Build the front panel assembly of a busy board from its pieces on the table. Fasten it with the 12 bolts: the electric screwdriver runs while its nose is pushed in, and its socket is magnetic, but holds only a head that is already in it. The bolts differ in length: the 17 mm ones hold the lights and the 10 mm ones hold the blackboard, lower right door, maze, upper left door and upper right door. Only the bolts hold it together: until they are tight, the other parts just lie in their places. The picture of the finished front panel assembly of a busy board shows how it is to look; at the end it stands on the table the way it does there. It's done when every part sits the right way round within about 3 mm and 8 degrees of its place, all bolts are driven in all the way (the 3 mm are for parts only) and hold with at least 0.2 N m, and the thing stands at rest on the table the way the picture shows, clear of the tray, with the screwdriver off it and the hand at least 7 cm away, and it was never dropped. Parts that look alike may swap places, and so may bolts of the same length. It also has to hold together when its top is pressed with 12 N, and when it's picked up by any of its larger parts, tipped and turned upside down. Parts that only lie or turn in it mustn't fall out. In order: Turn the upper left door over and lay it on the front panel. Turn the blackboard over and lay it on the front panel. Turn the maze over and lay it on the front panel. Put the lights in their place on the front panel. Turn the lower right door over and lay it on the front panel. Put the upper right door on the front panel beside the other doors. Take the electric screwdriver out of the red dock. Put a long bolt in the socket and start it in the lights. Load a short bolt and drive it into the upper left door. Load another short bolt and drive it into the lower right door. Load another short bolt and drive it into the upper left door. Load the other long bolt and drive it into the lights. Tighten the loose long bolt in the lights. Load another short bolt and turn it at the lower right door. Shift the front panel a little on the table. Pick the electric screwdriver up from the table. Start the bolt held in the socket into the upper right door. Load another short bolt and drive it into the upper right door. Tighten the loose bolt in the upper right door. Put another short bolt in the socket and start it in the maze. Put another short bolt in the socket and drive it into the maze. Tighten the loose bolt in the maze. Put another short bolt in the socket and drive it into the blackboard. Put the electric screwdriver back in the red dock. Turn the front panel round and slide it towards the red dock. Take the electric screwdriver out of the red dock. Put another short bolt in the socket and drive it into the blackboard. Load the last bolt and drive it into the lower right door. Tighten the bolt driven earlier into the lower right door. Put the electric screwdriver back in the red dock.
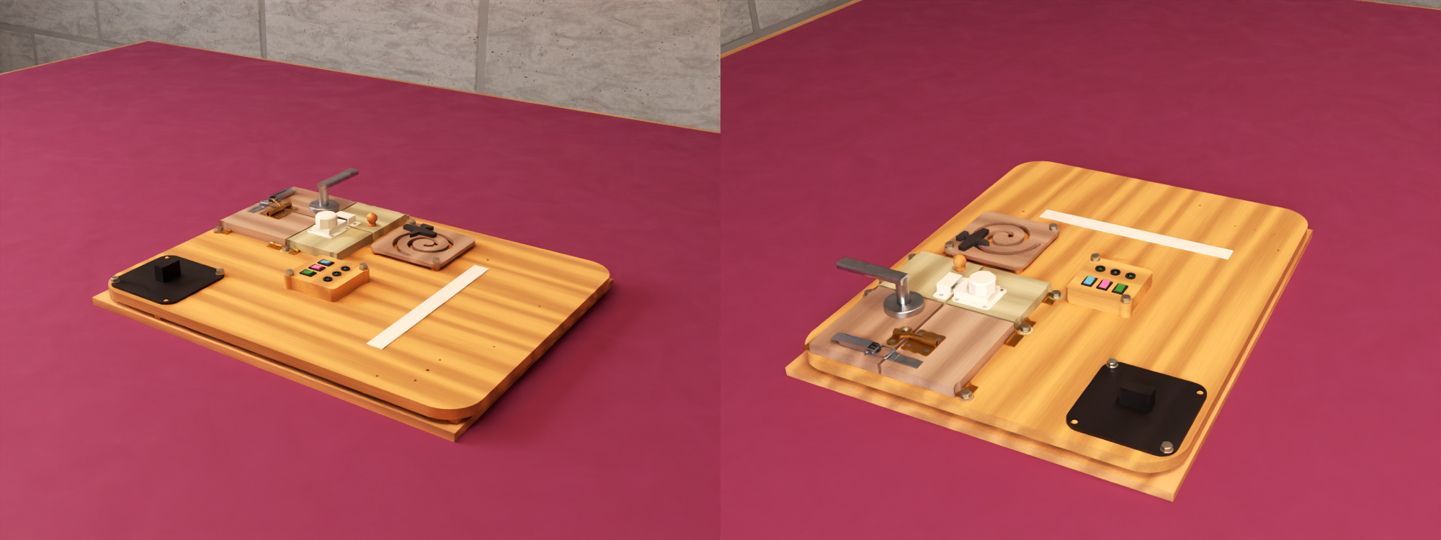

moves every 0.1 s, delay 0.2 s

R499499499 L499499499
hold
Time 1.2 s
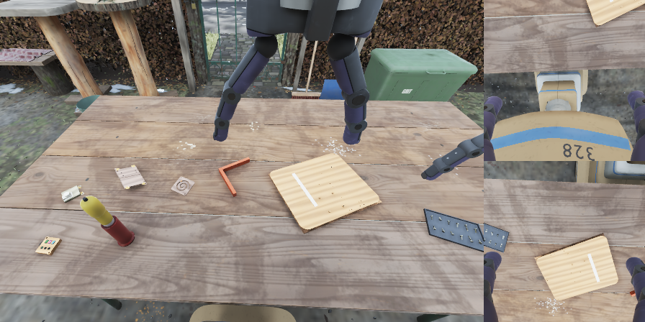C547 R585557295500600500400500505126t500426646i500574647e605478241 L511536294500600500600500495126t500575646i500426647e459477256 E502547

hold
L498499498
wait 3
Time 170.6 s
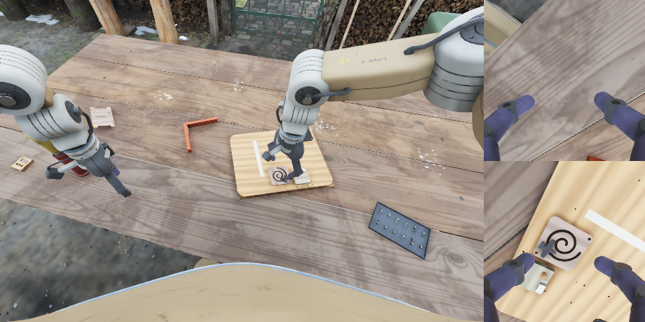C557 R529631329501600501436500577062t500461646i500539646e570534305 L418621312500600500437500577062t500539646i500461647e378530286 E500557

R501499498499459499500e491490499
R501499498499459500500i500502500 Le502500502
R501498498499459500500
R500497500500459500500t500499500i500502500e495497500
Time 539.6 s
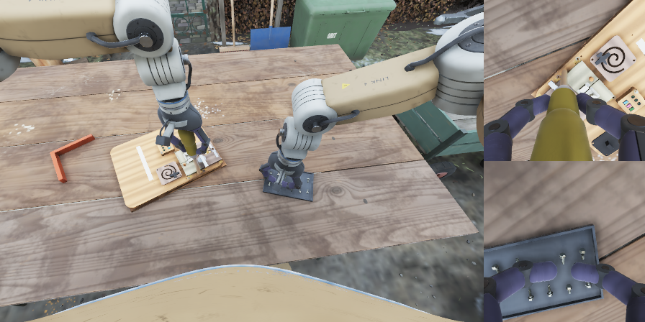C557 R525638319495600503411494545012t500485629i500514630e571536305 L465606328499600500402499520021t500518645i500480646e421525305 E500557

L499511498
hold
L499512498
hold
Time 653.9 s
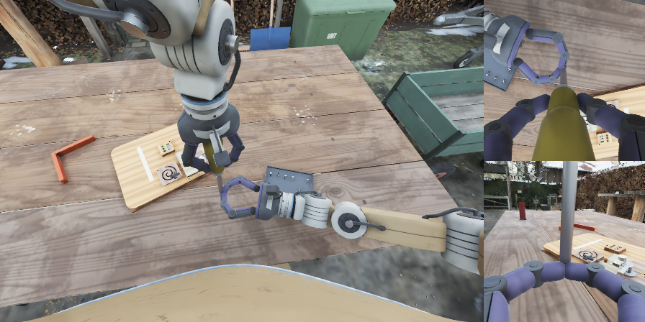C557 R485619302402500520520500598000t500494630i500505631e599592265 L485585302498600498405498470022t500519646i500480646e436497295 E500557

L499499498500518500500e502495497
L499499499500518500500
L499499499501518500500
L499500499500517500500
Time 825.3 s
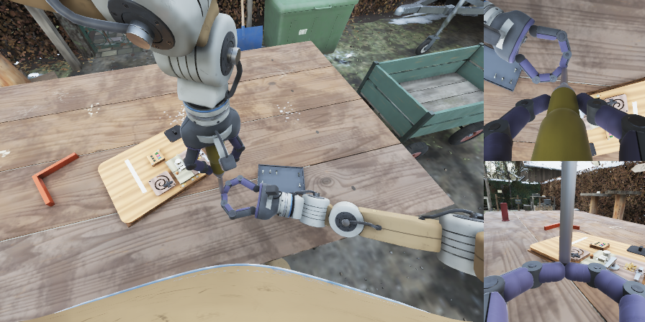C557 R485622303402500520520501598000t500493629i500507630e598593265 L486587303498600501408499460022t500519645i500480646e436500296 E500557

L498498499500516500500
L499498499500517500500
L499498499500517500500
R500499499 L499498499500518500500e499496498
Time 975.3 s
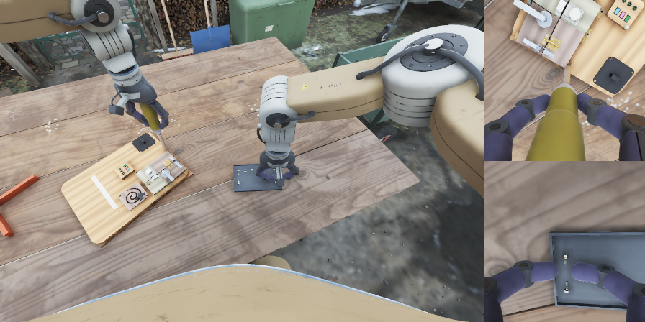C557 R525640323513599500401513504012t500486630i500514630e557540304 L437606349500600502402500519022t500519645i500480646e411522302 E500557

hold
hold
L501498498
hold
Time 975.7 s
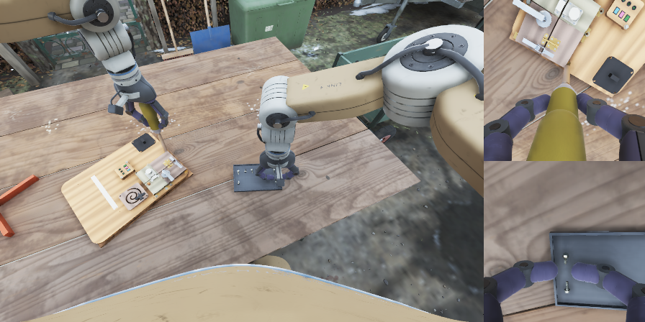C557 R525640323513599500401513504012t500486630i500514630e557540304 L437606350500600502402500519022t500518645i500480646e411522302 E500557

Lt500472486
hold
Le501519503
hold
L500499497
L501499498
L501500498
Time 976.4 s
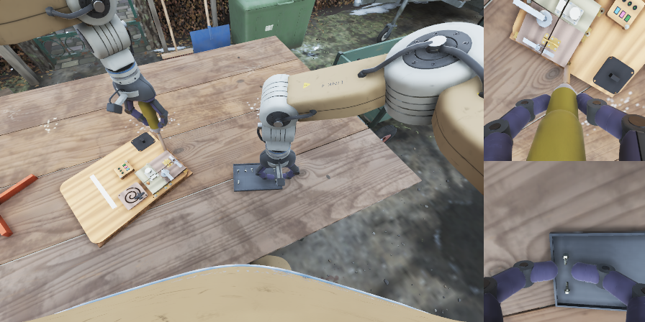C557 R525639323513599500401513504012t500486630i500514630e557539304 L437605349501600502402500519022t500519645i500480646e410525303 E500557

L501501498e504499501
hold
L501502498
Le504498501
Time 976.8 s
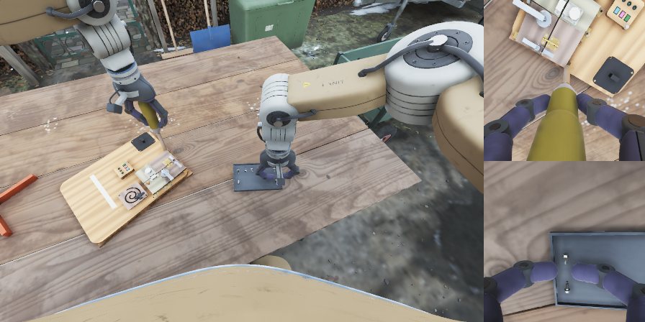C557 R525639323513599500401513504012t500486630i500514630e557539304 L437605350500600502402500519022t500519645i500480646e410525303 E500557

L501502498
L501502497
Le503500500
L500502498
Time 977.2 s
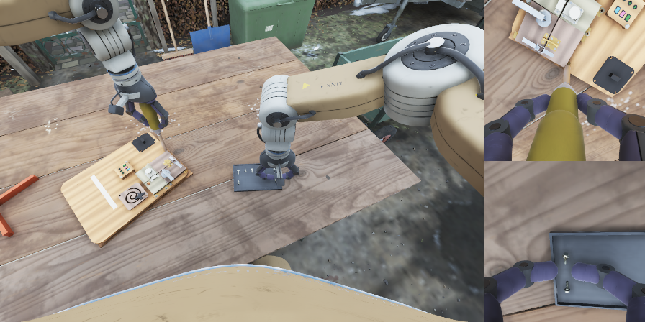C557 R525640323513599500401513504012t500486630i500514630e557540304 L437606350500600503402500519022t500519645i500480646e410524303 E500557

hold
hold
hold
hold
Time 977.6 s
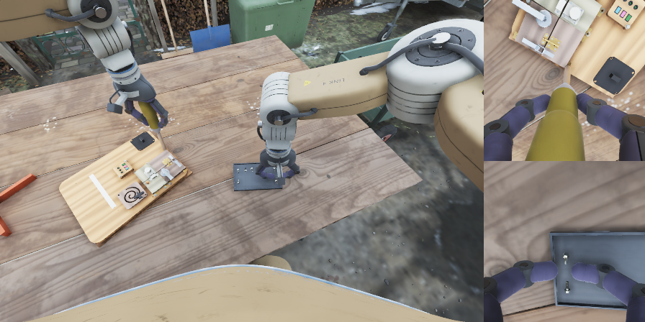C557 R525638323513599500401513504012t500486630i500514630e557538304 L437605350500600503402500519022t500518645i500480646e410522303 E500557

hold
hold
hold
hold
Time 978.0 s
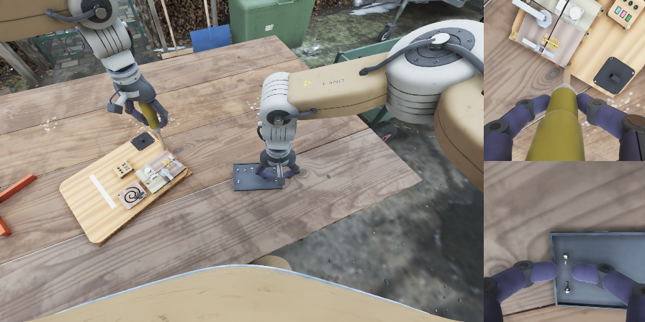C557 R525638323513599500401513504012t500486630i500514630e557539304 L437605350500600502402500519022t500518645i500480646e410522303 E500557

hold
hold
L500500498
L500499498
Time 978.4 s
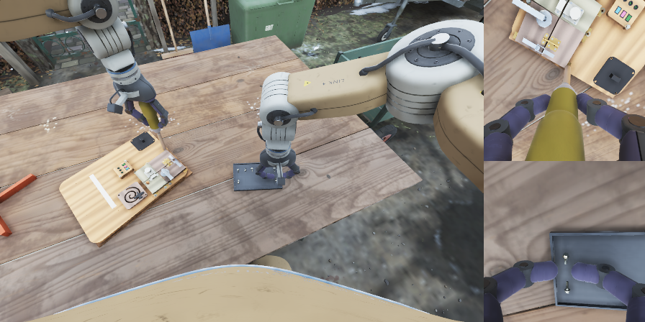C557 R525638323513599500401513504012t500486630i500514630e557539304 L437605350500600502402500519022t500518645i500480646e410522303 E500557

L500498498e503496501
L500498498
hold
hold
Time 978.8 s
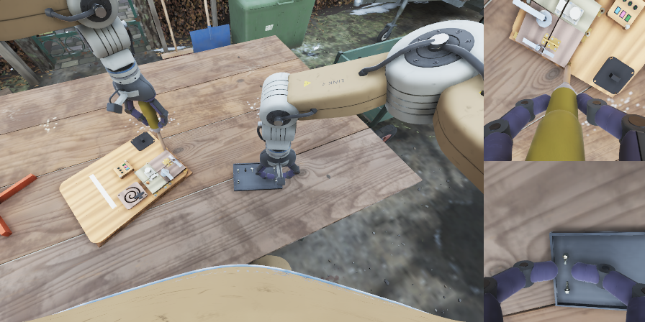C557 R525639323513599500401513504012t500486630i500514630e557539304 L437605350500600502402500519022t500519645i500480646e410522302 E500557

hold
hold
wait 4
L500500498e504499501
L500501498
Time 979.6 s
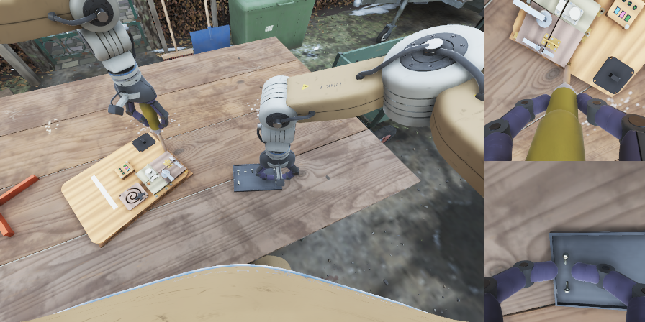C557 R525640323513599500401513504012t500486630i500514630e557540304 L437606350500600502402500519022t500519645i500480646e411522303 E500557

hold
L500502498
L500502498
L500502498
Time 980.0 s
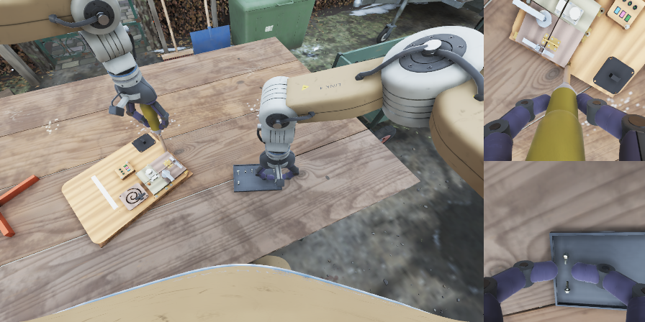C557 R525640323513599500401513504012t500486630i500514630e557540304 L437607350500600502402500519022t500518645i500480646e411522303 E500557

L501502498
hold
hold
hold
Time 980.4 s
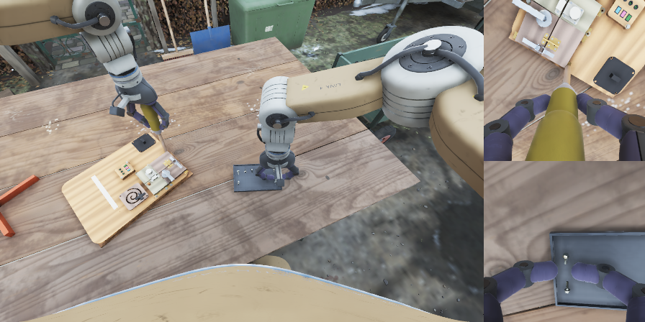C557 R525640323513599500401513504012t500486630i500514630e557540304 L437607350500600502402500519022t500519645i500480646e411522303 E500557

hold
hold
hold
hold
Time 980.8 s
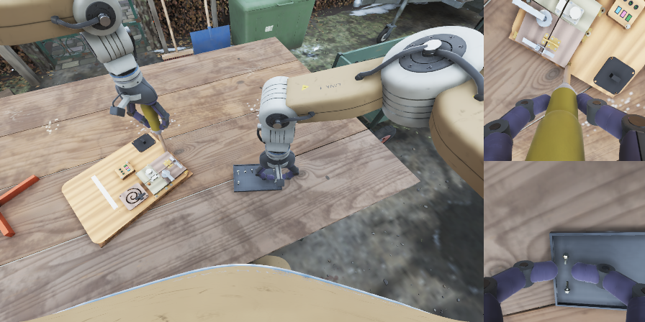C557 R525640323513599500401513504012t500486630i500514630e557540304 L437607350500600502402500519022t500519645i500480646e411522303 E500557

hold
hold
hold
hold
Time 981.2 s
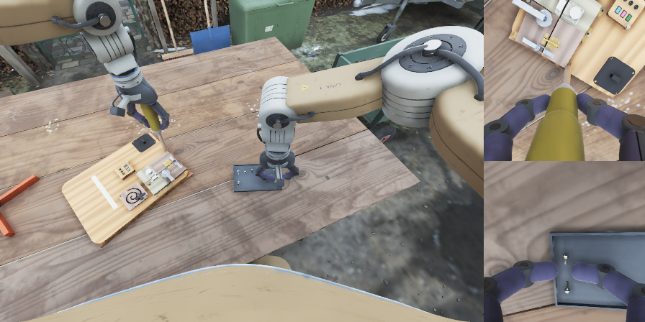C557 R525640323513599500401513504012t500486630i500514630e557540304 L437607350500600502402500519022t500519645i500480646e411522303 E500557

L500500498
L500499498
L500498498
L500498498
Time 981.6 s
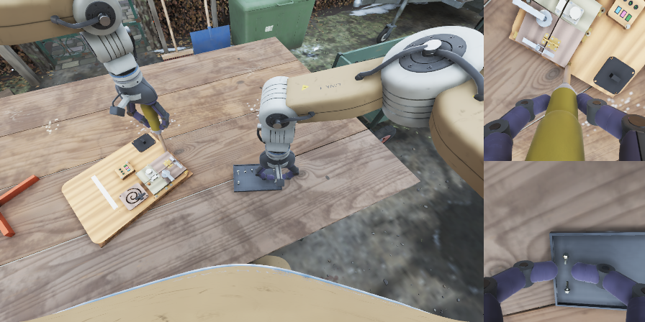C557 R525640323513599500401513504012t500486630i500514630e557540304 L437607350500600502402500519022t500519645i500480646e411522303 E500557

L500498498
hold
hold
hold
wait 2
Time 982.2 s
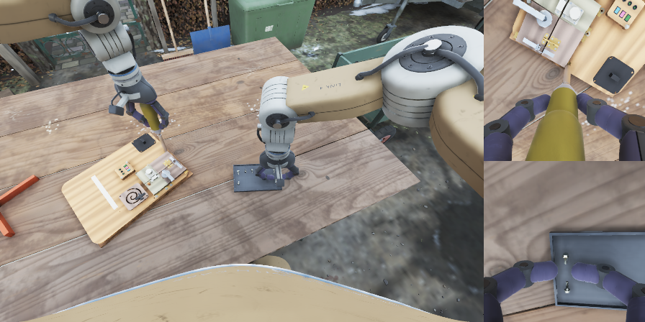C557 R525640323513599500401513504012t500486630i500514630e557540304 L437606350500600502402500519022t500519645i500480646e411522302 E500557

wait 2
L500500498
L500501498
hold
L500502498
hold
L500503498
